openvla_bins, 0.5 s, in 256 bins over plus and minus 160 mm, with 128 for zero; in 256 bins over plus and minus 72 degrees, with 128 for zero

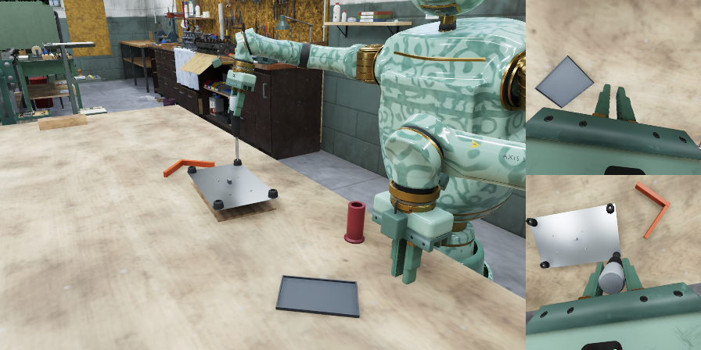R -90 -202 1235, -21 95 24, -48 -32 82, 31. L 224 154 623, 3 93 37, 48 31 -82, 12. Base. Camera 1251, -2 -93 -37

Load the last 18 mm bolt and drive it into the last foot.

128 133 130 128 128 128 1 128 128 128 128 128 128 29 128 128 128
